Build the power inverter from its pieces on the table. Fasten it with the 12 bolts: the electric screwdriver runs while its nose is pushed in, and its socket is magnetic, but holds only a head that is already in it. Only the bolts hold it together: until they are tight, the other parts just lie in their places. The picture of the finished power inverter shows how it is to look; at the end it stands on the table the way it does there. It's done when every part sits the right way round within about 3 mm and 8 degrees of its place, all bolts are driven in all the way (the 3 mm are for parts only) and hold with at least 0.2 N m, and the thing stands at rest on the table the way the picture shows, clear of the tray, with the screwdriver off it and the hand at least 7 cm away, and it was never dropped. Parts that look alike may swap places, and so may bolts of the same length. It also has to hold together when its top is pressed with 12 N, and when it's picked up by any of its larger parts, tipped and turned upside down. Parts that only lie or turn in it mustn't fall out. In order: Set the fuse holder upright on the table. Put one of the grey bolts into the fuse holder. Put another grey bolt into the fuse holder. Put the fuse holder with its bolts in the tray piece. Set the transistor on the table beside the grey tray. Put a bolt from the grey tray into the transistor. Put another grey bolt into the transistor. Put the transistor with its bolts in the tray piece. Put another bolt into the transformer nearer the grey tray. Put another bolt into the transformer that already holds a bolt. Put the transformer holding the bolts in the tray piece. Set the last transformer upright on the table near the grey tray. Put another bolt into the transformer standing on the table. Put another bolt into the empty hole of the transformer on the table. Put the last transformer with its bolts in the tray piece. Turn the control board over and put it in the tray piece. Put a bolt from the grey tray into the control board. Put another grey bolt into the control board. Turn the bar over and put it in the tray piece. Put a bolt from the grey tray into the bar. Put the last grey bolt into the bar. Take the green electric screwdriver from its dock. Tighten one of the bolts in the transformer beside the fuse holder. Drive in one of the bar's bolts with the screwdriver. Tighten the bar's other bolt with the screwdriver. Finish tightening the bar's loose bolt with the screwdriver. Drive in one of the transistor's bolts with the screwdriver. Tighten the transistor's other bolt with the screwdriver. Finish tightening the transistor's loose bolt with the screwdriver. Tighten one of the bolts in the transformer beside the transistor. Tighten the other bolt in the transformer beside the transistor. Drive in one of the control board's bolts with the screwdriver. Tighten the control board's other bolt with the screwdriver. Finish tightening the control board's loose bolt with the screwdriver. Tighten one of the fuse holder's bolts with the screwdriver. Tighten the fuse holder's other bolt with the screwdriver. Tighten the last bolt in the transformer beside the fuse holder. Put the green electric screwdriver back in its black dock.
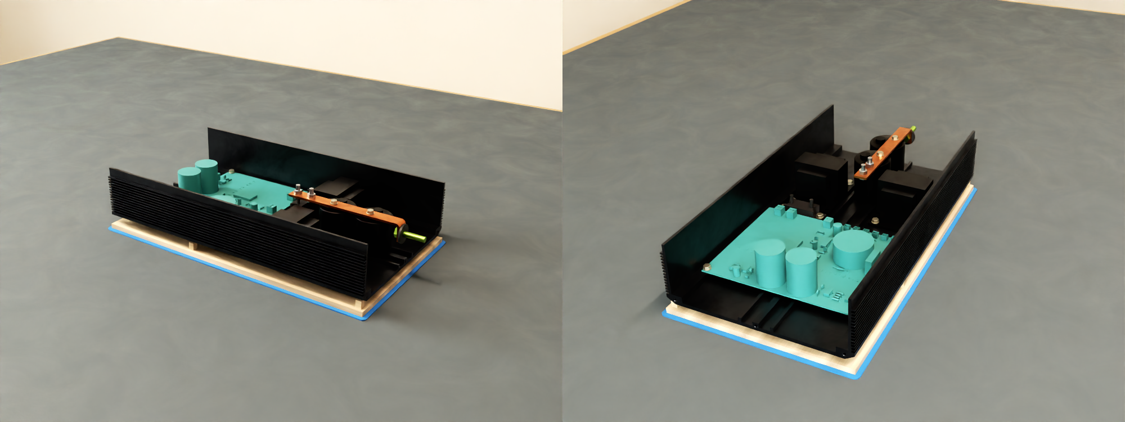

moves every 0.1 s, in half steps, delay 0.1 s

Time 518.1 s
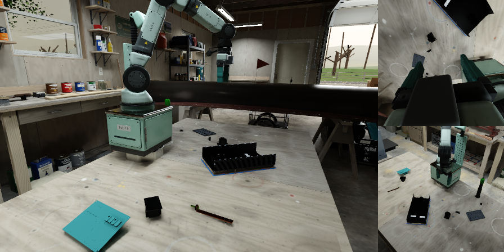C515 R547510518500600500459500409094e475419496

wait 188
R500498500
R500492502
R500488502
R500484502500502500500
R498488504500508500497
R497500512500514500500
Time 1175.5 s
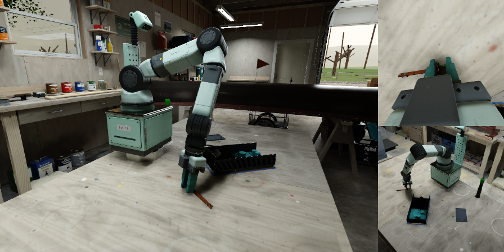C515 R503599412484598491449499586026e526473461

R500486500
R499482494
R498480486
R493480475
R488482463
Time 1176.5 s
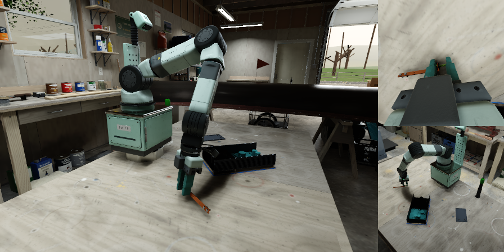C515 R500596401483598491449499586026e524474454

R502512498
hold
R500502500
hold
hold
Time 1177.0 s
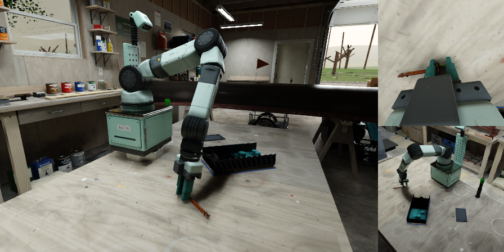C515 R500598400484598491449500586026e524475453

hold
R500502500
R500504500
R500506500
R502506500
hold
R500500500
hold
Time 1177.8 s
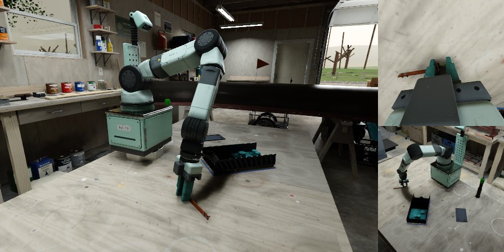C515 R500599400484598491449500586026e524476452

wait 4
R500500500500500500514
R500500500500500500511
hold
hold
hold
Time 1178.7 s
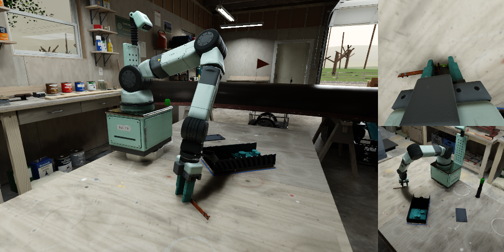C515 R500599400484598491449500586037e524476452

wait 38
R502498500
R502494502
R504486504
R504476504500498500500
R506470503500494502500
R506470503501484506500
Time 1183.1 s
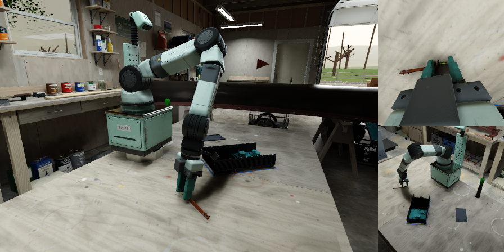C515 R501595401484598491448499585037e524473455

R506472503501476508500
R504480504501466512500
R504490504502458516500
R504496504504454518500
R504500502506450519500
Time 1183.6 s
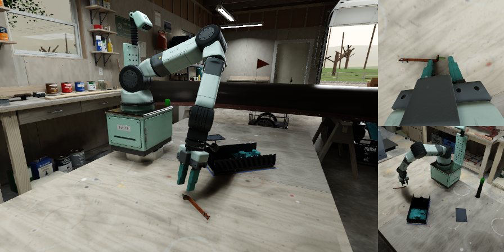C515 R502589402477596486425492566037e526471463

R504500502506450521500
R506500501509450523500
R506500501509450523500
R504500502511452523500
R504500504513452523500
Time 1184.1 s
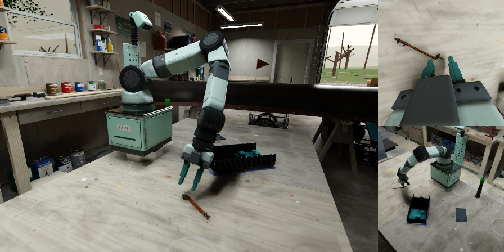C515 R504589402466592479407471524037e530476470

R504502504513452525500
R504504502513454525500e513526527
R504502502515454527500
R502500502515456527500
R504500502517456526500
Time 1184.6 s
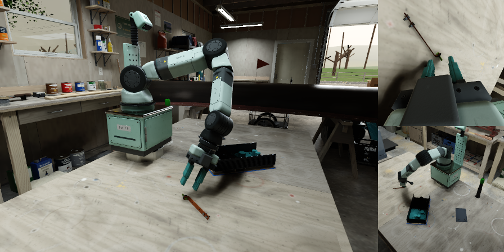C515 R505590403455585473417449478037e533482476

R504500502517456528500
R504500504519456528500
R504500504519458528500
R504502502521460530500
R504502504521460530500
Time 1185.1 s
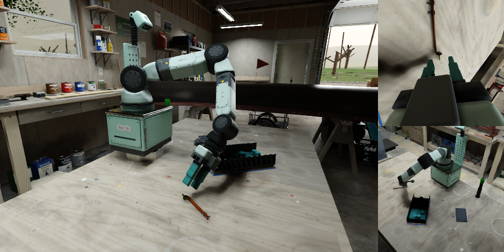C515 R506590403447578468445439442037e534485479

R504500504523460530500
R504498504524462532500
R504498504524464532500
R504500504524464532500
R504498502526464533500
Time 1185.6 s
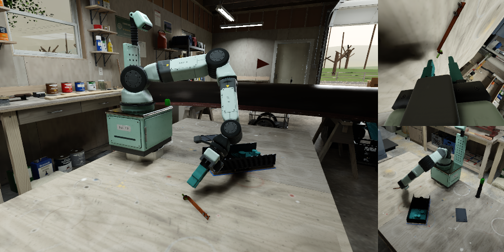C515 R507590405437568462494447415037e535490481

R506500501528466533500e502518502
R506500503528468533500
R506500503528470533500
R504500502528470533500
R500502500526474531500
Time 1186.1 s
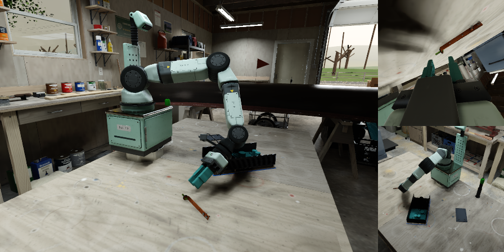C515 R509590405431559458531472409037e535493481

R498504498521480526500
R496508496516484520500
R493508495511490513500
R492506497507494507500
R492504497
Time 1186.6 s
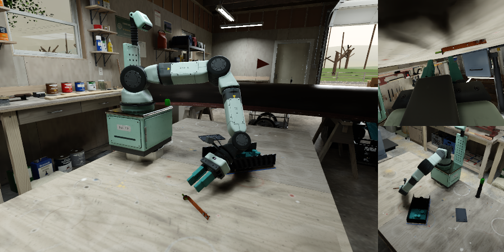C515 R508591404426551456551499414037e536497478

hold
hold
hold
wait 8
R498502498
R494504497
